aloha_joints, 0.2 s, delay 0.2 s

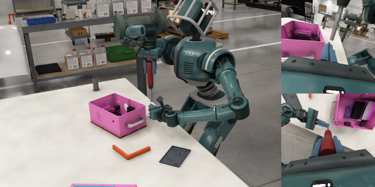R joints 118 0 -84 77 -64 101 51, 385 78 324, 0 0 -100, 50 -87 0, 35. L joints 53 60 -75 106 -19 49 -101, 391 87 132, -9 -99 -9, -100 9 0, 2. Torso joints 302. Base. Camera 1201 1392 833, -46 -80 -38, -86 51 -5
[0.927, 1.051, -1.303, 1.845, -0.329, 0.864, -1.762, 0.02, 2.063, -0.006, -1.468, 1.341, -1.111, 1.765, 0.892, 0.31, 0.302, 0.000, 0.000, 0.000]

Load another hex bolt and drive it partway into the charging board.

[0.927, 1.051, -1.303, 1.845, -0.329, 0.863, -1.762, 0.00, 2.043, 0.003, -1.480, 1.354, -1.127, 1.748, 0.886, 0.00, 0.302, 0.000, 0.000, 0.000]
